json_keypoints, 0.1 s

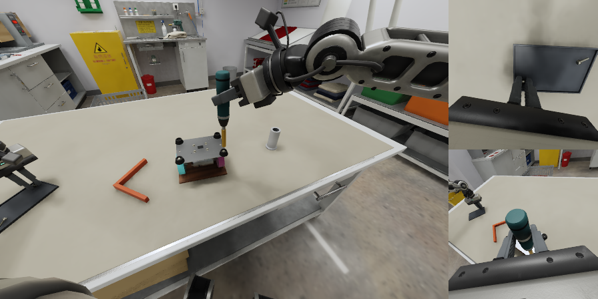R 454 98 279, 30 81 -50, 94 -34 0, 30. L 262 681 19, 0 0 -100, -98 21 0, 8. Base. Head 13 42. Camera 122 19 420, 73 17 -67, 22 -98 0
{"right": {"points": [418.7, 1.1, 339.4, 430.7, 107.1, 279.0, 477.9, 89.8, 278.9]}, "left": {"points": [262.0, 681.2, 139.3, 248.4, 684.1, 19.3, 276.0, 678.0, 19.3]}, "base": [0.0, 0.0, 0.000], "head": [0.224, 0.728]}

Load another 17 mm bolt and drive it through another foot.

{"right": {"points": [418.6, 0.8, 350.9, 435.1, 105.4, 290.9, 473.4, 91.4, 290.9]}, "left": {"points": [261.8, 681.2, 139.0, 252.4, 683.3, 19.0, 271.9, 679.0, 19.1]}, "head": [0.222, 0.729]}
